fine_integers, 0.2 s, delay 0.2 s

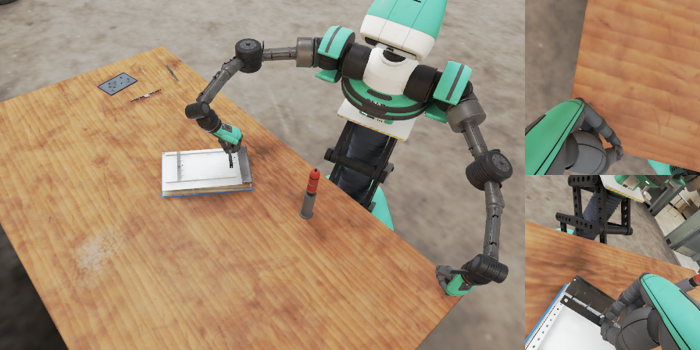R 480 -385 97, 0 0 -100, -58 81 0, 0, tips 15 36 124, 16 55 126, 6 44 64, -10 42 57, -21 41 52. L 539 387 48, -70 -44 -56, -47 -30 83, 0, tips 15 -41 124, 16 -53 125, 6 -44 70, -10 -41 62, -21 -40 57. Base. Camera 1365 166 1115, -61 -29 -74, -48 87 6
47962,-38463,9747,-9629,29876,43,0,1536,3600,12385,1617,5466,12563,617,4434,6413,-1048,4191,5747,-2139,4101,5229,53894,38716,4830,19448,-10722,-5690,0,1509,-4142,12373,1650,-5263,12514,642,-4360,6979,-992,-4104,6237,-2138,-3977,5659,0,0,0

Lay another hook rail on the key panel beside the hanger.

47890,-38161,6307,-10108,29660,-23,0,1605,4191,12286,1771,4811,12301,612,4436,6487,-1070,4214,5707,-2094,4097,5233,53901,38722,4818,19450,-10723,-5685,0,1557,-4224,12317,1627,-5122,12433,640,-4359,6988,-993,-4104,6242,-2132,-3976,5666,0,-1,1
